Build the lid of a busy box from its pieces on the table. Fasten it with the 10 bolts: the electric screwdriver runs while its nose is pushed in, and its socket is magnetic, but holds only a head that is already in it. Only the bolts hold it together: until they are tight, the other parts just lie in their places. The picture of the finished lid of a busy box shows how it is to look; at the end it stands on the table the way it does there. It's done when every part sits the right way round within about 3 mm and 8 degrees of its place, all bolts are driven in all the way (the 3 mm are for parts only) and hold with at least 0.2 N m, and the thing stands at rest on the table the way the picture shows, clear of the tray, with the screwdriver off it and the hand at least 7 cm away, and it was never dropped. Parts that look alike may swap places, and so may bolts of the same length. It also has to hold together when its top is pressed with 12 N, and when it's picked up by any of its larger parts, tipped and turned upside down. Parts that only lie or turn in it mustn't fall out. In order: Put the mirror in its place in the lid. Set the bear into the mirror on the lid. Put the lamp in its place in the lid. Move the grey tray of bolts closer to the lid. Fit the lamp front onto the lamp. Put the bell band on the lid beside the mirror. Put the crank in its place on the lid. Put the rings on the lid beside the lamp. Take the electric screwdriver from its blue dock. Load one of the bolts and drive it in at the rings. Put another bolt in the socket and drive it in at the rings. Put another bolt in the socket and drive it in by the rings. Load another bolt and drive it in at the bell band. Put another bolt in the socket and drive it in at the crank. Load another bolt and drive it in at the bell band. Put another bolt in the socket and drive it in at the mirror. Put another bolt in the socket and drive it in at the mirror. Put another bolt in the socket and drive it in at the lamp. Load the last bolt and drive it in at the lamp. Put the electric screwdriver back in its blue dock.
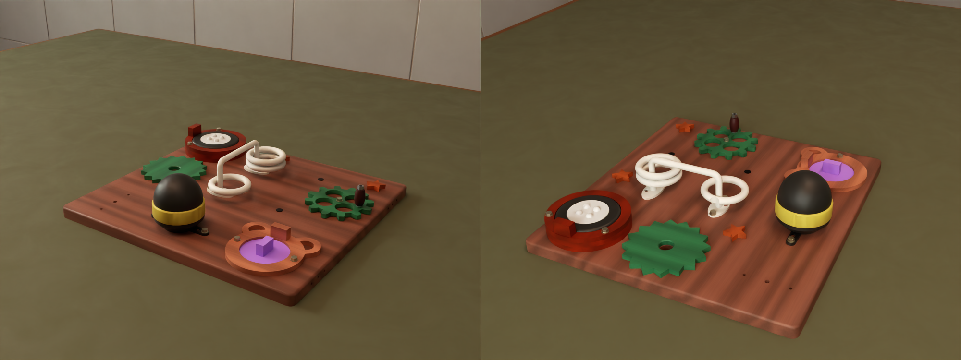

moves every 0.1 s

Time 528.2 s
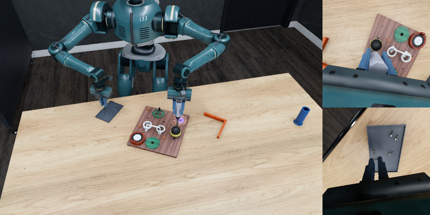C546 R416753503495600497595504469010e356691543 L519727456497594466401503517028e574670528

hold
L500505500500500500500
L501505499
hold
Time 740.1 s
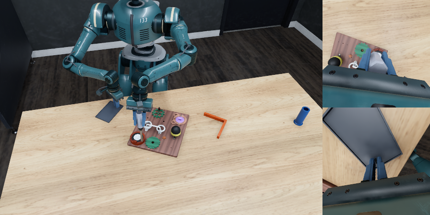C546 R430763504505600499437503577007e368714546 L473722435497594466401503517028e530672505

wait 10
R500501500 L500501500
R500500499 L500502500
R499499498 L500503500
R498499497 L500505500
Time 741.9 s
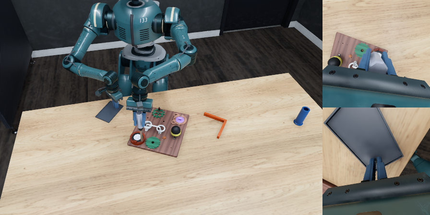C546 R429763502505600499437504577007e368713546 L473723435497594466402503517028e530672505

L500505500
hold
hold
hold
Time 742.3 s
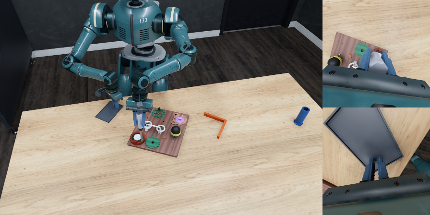C546 R429763502505600499437504577010e368713546 L473723435497594466402503517028e530672505

hold
L500505500
hold
hold
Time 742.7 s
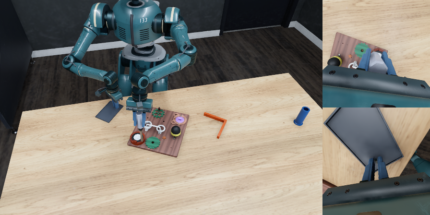C546 R429763502505600499437504577010e368713546 L473723435497594466402503517028e530672505

R502500501 L500505499
R503501502
R504501502 L500505500
R503501502
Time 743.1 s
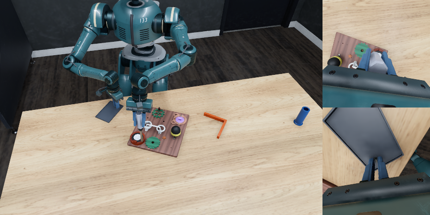C546 R430763503505600499437503577010e368714546 L473723435498594466402504517028e530672505

hold
R501502500
R501502500500500500496
hold
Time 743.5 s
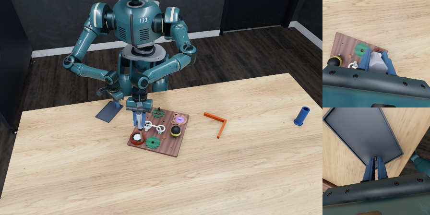C546 R431763503504600499437503577004e369714546 L473723435497594466402504517028e530672505

hold
R500502499500500500497
L500505500
hold
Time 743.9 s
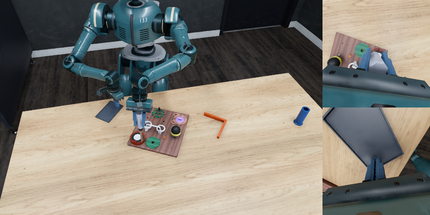C546 R431763503504600499436503577002e369714546 L473723435497594466402503517028e530672505

hold
hold
hold
hold
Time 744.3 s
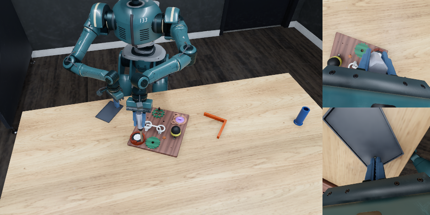C546 R431763503504600499436503577002e369714546 L473723435497594466402503517028e530672505

L500505499
hold
hold
hold
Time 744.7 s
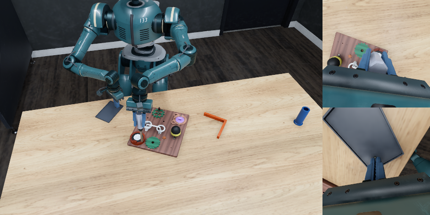C546 R431763503504600499436503577002e369714546 L473724435497594466401503517028e530672505

hold
hold
hold
hold
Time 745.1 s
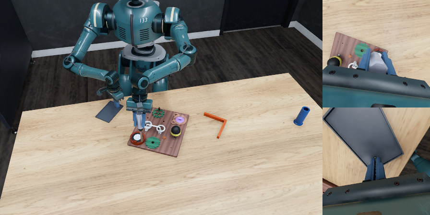C546 R431763503504600499436503577002e369714546 L473724435497594466402503517028e530672505

hold
hold
L500505499
hold
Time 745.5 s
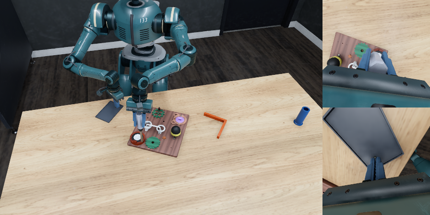C546 R431763503504600499436503577002e369714546 L473724435497594466401503517028e530672505

hold
hold
hold
hold
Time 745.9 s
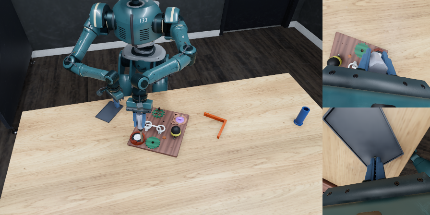C546 R431763503504600499436503577002e369714546 L473724435498594466401503516028e529672505

hold
hold
hold
hold
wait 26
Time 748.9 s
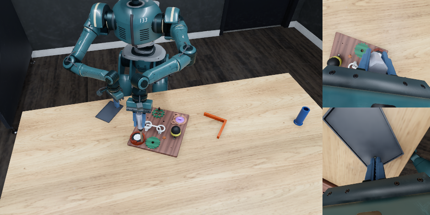C546 R431763503504600499436503577002e369714546 L473724435497594466401503517028e529672505

hold
hold
hold
hold
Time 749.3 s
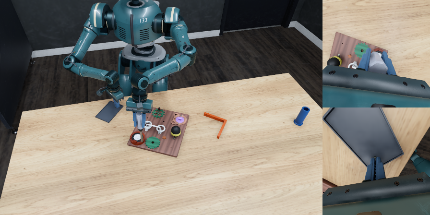C546 R431763503504600499436503577002e369714546 L473724435497594466401503517028e529672505

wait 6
R500501500 L500501500
R500497500 L500481500
R501492499500499499500 L499461503
R502485497499495496500 L493454517
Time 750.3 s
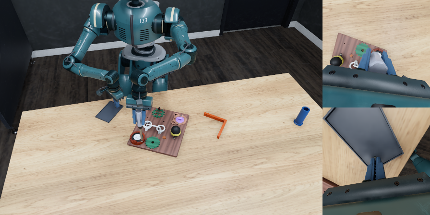C546 R431762503505600499436504577002e369713545 L473716435497594466401503517028e530668505

R504482494499490494500 L486465533
R507485490497484490500 L484472539
R510489489496479487500 L484471540
R512492487494476485500 L483470541501499500500
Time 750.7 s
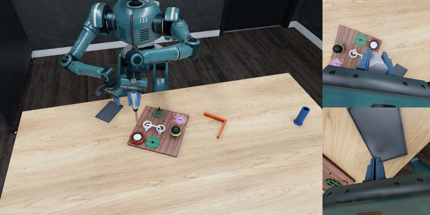C546 R435755499519598498422516560002e366711545 L467702451497594466402503517028e533662506

R512495486492475484500 L483472540
R512496486489475483500 L484475536
R511495487488476484500 L487479529
R511494486486476485500 L491484521
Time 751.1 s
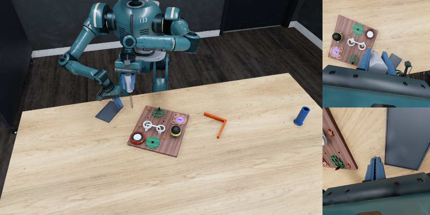C546 R442752493543590496413543524002e363712549 L460691466498594467401503516028e532655507

R512494486485476485500 L495491512
R512494486484477485500 L497496505500500500500
R511494486482478485500
R511493486480480485500
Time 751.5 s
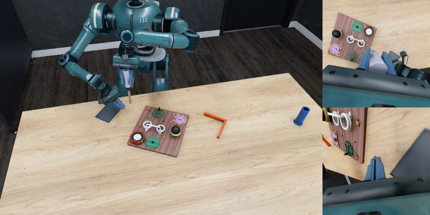C546 R448748487564577494424562482002e362714551 L459689469498594467401503516028e531654507

R511494486479481486500
R511494486478482486500
R510493487477483486500
R510493487476484487500
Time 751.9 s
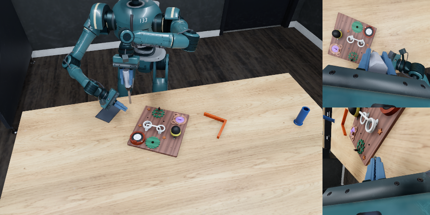C546 R453744482580559492448563443002e365719553 L459689469498594467401503516028e531654507

R510493487475486487500
R510493486473487487500
R509493486472489487500
R509492487472491487500
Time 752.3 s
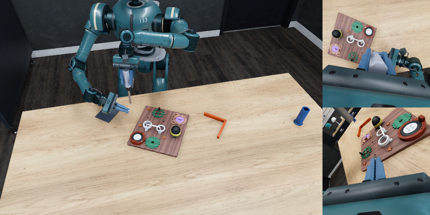C546 R457740478592539490473543414002e372725554 L459689469498594467401503516028e531654507

R509491487473492487500 L500500501
R508493488475494488500 L500502501
R506494490478496490500 L500505500
R505496493484498493500 L500511499
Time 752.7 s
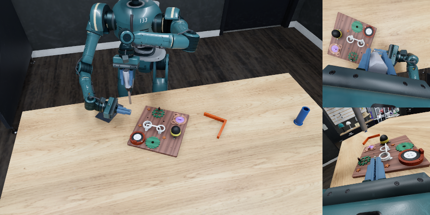C546 R460736474598517488486512402002e382729554 L459690469498594467401503516028e531655507

R504497495490499496500 L500516499
L500518499
L499517499
L499513500
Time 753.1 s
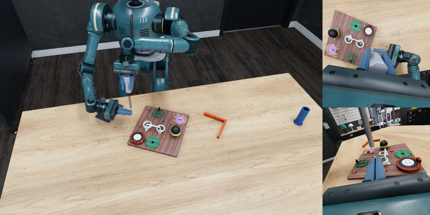C546 R460735473598512488487503401002e384730553 L458698468498594466401503516028e532658506

L500508501
hold
hold
hold
L500499500
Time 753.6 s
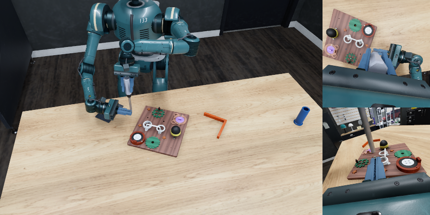C546 R460735473598513488487503401002e384730553 L458700469498594467401503516028e532660506

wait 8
L500500501
L500502501
L500504500
L500505500
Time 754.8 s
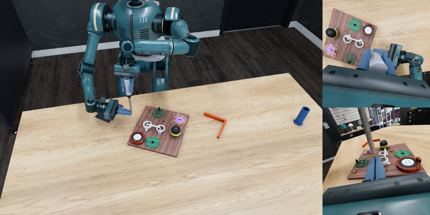C546 R460735473598513488487503401002e384730553 L458701469498594466401503516028e532660506

L500505500
L500506500
L500506500
L500505501
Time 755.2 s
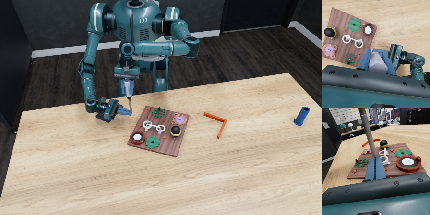C546 R460736473598513488487503401002e384730553 L458704469498594467401503516028e532661506

L501506501
L501506500
L500505500
R500496500
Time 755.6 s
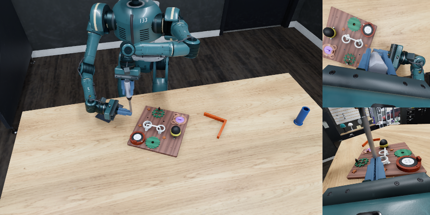C546 R460736473598514488487504401002e384730553 L458705469497594467401503516028e533662506

hold
L500501500
L500499500
L500499500
